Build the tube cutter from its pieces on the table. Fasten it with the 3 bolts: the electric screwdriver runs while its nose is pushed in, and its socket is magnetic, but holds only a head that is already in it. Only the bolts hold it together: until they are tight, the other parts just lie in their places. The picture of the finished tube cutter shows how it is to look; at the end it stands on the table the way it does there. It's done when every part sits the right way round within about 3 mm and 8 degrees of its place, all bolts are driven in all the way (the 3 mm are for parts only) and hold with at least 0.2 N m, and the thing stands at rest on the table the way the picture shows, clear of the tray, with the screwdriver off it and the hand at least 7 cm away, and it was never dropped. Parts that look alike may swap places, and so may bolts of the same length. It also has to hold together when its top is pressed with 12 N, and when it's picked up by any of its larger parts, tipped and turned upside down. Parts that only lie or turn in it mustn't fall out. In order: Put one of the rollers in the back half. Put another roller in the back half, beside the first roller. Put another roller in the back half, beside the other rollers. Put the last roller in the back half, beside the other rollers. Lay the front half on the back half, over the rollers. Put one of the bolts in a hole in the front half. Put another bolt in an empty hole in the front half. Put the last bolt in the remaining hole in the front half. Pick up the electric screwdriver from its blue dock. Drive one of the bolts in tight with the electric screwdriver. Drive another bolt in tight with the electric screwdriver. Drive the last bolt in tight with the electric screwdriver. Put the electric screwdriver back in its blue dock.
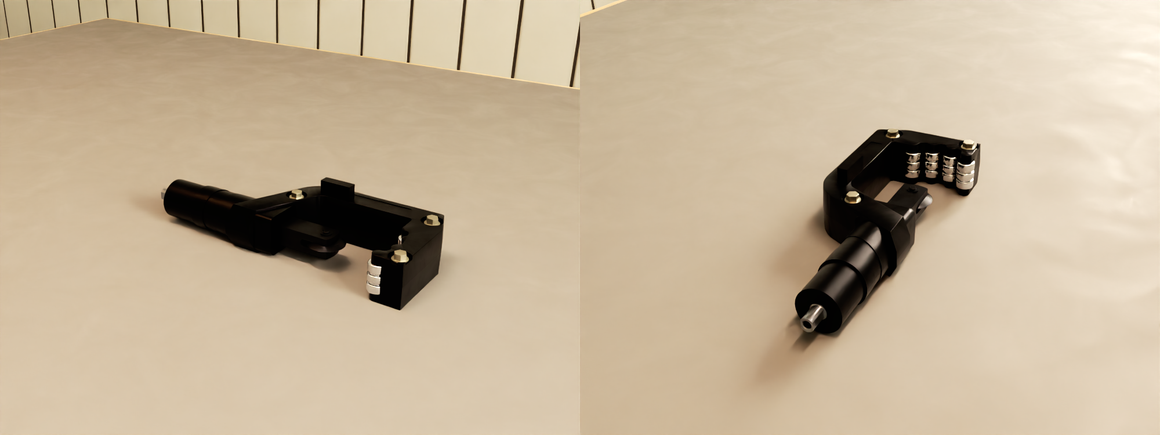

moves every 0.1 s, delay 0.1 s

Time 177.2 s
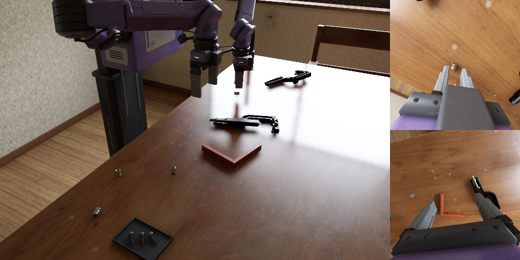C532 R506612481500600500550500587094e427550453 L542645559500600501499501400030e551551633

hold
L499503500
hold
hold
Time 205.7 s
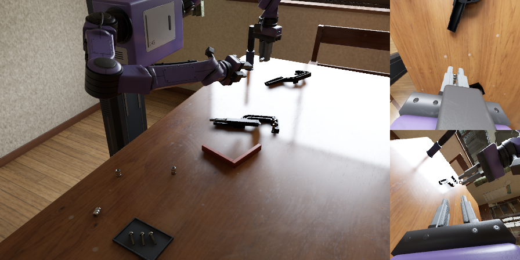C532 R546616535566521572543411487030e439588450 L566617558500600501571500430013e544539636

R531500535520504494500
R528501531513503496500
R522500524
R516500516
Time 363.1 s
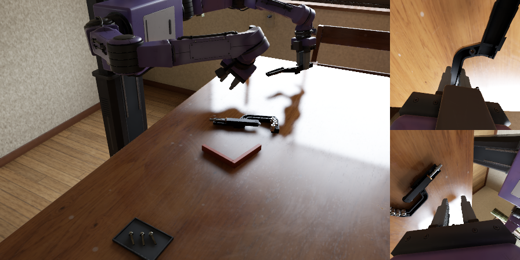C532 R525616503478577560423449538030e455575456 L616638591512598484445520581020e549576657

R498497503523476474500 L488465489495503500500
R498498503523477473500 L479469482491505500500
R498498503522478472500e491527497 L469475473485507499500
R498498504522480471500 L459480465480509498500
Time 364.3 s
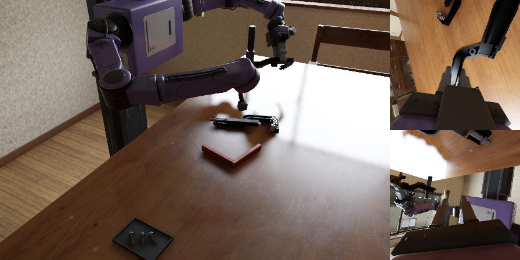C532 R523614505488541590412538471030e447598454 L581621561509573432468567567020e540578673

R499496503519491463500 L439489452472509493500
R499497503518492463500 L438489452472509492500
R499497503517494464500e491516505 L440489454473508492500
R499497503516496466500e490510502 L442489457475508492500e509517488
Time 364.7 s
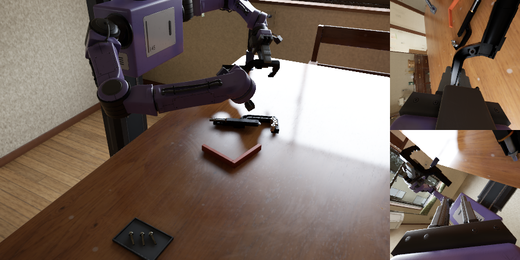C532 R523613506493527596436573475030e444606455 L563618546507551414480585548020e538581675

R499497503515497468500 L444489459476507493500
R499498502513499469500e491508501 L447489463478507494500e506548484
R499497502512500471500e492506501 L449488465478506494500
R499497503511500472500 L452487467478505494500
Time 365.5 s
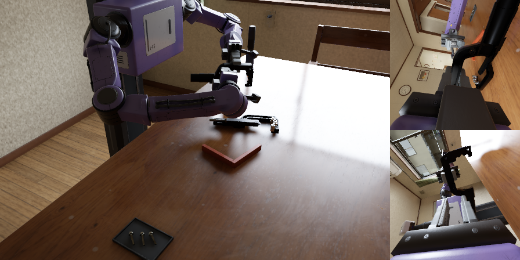C532 R523611509499503600492600497030e439612457 L533611524500508400498600508020e539609664

R496500514 L488496492
R497500511
hold
R500500503
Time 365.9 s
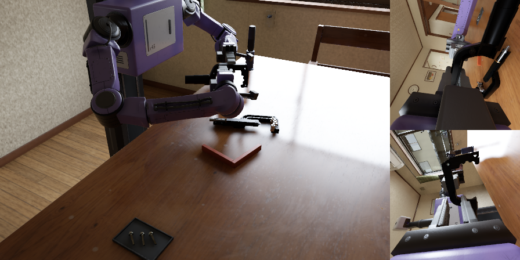C532 R522611513500500600500600500030e437615458 L529610521500500400500600500020e535621659

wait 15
R499500501
R499500503
R499500507
R500499511500499500500
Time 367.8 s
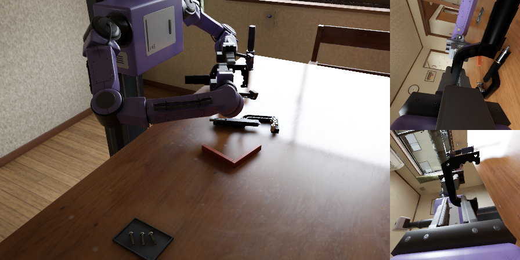C532 R522611514500500600500600500030e437615458 L529610521500500400499600500020e534621659

R500499514
R501499515
R501499514
R501500511
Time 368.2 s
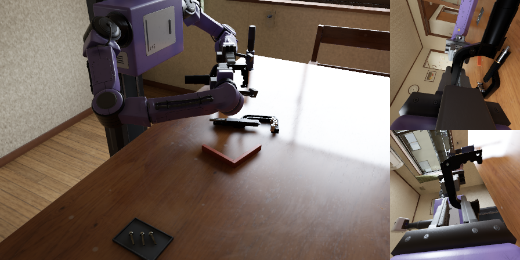C532 R522611517500500600500600500030e438616459 L529610521500500400499600500020e534621659

R500500508
hold
hold
hold
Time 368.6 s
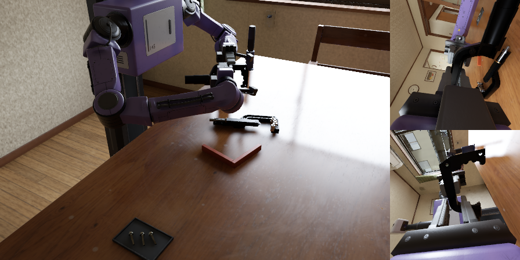C532 R522611520499500600500600500030e438616459 L529610521500500400499600500020e534621659

R500500500499500500470
hold
hold
hold
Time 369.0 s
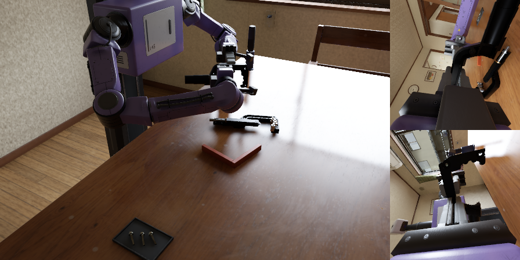C532 R522611520499500600500600500007e438616459 L529610521500500400499600500020e534621659

hold
hold
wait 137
L500500500500500500514
hold
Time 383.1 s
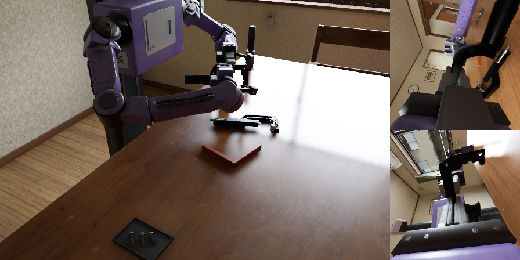C532 R522611520499501600500600499007e439616459 L529610521500500400499600500023e534621659

hold
L499500502
L499500504
R500499498 L499499510501500499500e495498510
R500499496 L500499517502500498500
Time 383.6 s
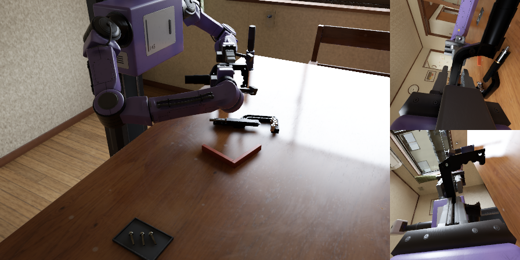C532 R522611520499501600500600499007e438616459 L529610522500500400499600500034e534621660

R502500491496500500500 L503500523506499495500
R505502486491500501500 L508502527511498491525
R510504484482500502500 L515504525518497485500
R515506483474500503500 L523506521525497480500
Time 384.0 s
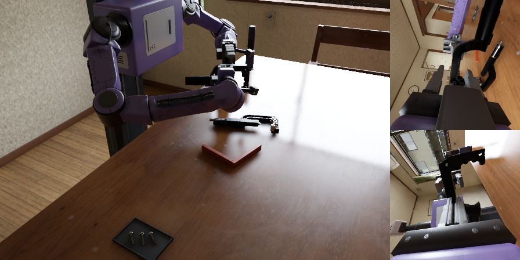C532 R523612517499505600499600495007e439615458 L530610528501506400505600506060e534616666

R520508485467501503500 L532507514530498477500e524446501
R523509488462501503500 L538508507534499476500
R525509491459502503500 L542508502535501476500
R526509493457503504500 L544507498536503477500
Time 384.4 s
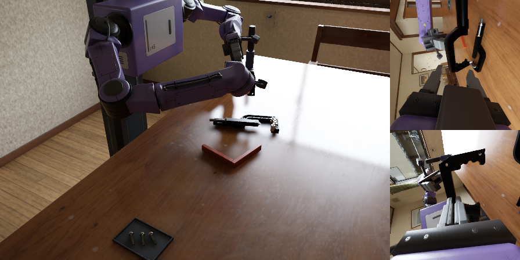C532 R528614513499537593496593463007e445606456 L540612532509534406526590535059e540600668

R528509493456503503500 L545506500537506478500
R529509492456504503500e537462511 L543505504538507479500e524477461
R530508491456504502500 L539504513539509480500
R529509491457504502500 L534504521539510482500
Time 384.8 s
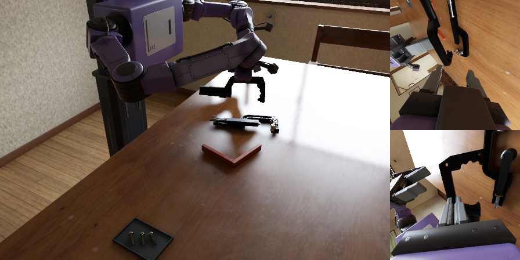C532 R537617511498574567491567426007e455594457 L554615532516564425547562563059e548592658

R527510491457504501500 L527503528539512484500
R525511491457505501500e535468524 L521502533539513486500e510475476
R523513491461504500500 L515501537539514488500
R522517493466504500500 L510500539540515490500
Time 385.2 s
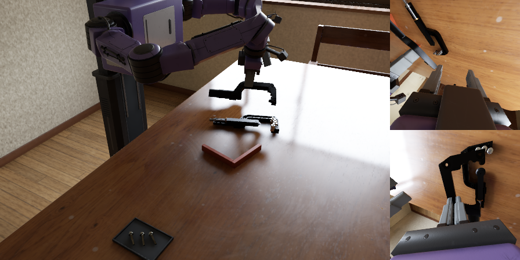C532 R545620508499596529486528405007e467584463 L562616540521586453563524573059e552585649

R519523496475503500500 L507500542540516492500
R517530498483502500500 L506500545540516494500e503474482
R513535500 L504499549540517497500
R508538501e507521508 L502498552540517499500
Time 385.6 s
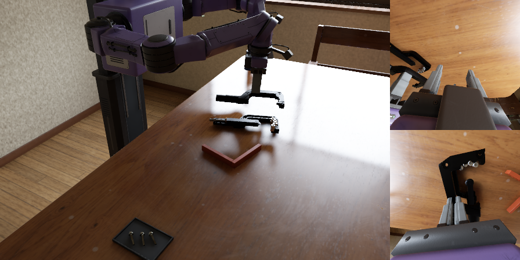C532 R551627507499600502483502401007e475580470 L564615553525596487576489564059e554577644

R504535501 L501497556540517501500
R501528501 L499496558540516504500
R500518501 L497495560540516506500
L496495562540515509500e489454496
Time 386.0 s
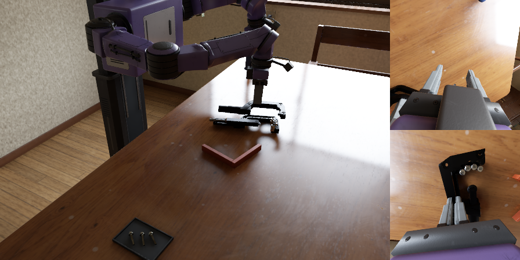C532 R553637507499600500483500401007e477585473 L565614569525594522586468540059e553569641

L495495562540514511500e485447494
L494494562540513513500e481442490
L494493562540511515500e478444486
L495493562539510517500e476448481
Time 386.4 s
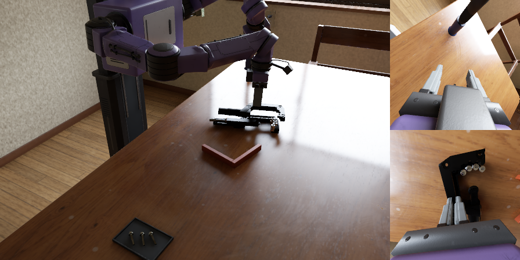C532 R553639507499600500483500401007e476586473 L564613587521581555594467512059e550555640

L496494560538508518500e477454477
L496496557536507519500e479462472
L496500551532505518500e484472471
L497506546527503515500e489482474
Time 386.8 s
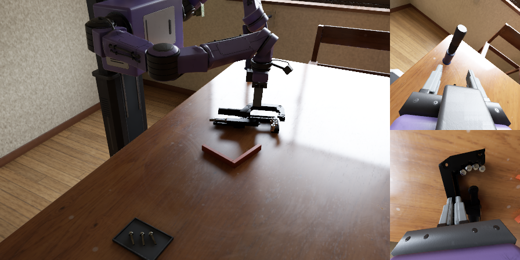C532 R552639507499600500483500401007e476586473 L563611605515557581598484492059e543540635

L498511540519502511500
L499516535512501507500
L500516527
L500514519
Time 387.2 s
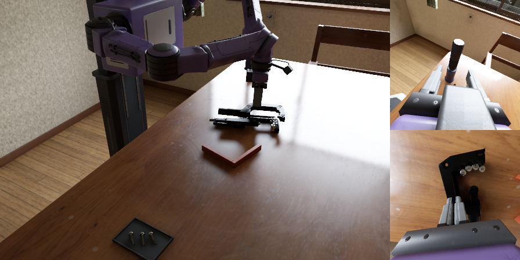C532 R552639507499600500483500401007e476586473 L562614617511541591599498488059e541537629

L500509511
L500505505
hold
hold
